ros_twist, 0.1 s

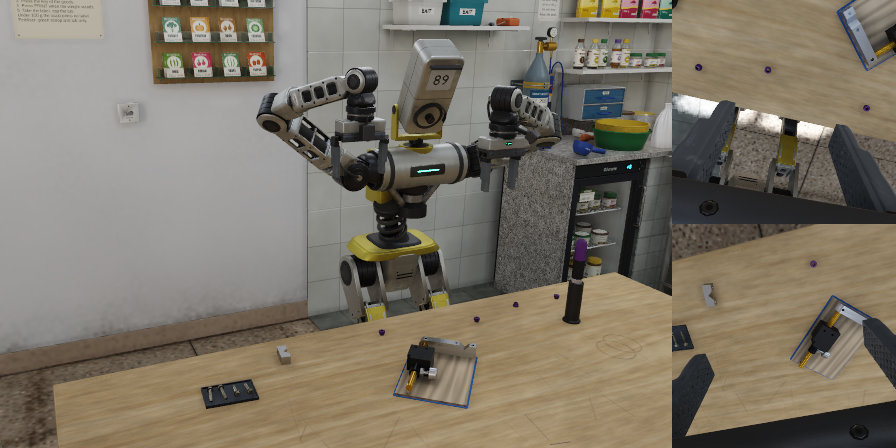R 323 -335 444, 0 0 -100, 0 100 0, 110. L 437 -9 402, 0 0 -100, 2 -100 0, 70. Base. Camera 1655 -1025 779, -86 41 -30, 42 91 1

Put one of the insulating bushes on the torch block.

right_twist: {linear: {x: 0.000, y: 0.000, z: 0.000}, angular: {x: 0.00, y: 0.00, z: 0.00}}
right_gripper: {position: 0.110}
left_twist: {linear: {x: -0.044, y: 0.023, z: -0.210}, angular: {x: 0.00, y: -0.01, z: 0.16}}
left_gripper: {position: 0.030}
cmd_vel: {linear: {x: 0.000, y: 0.000}, angular: {z: 0.00}}
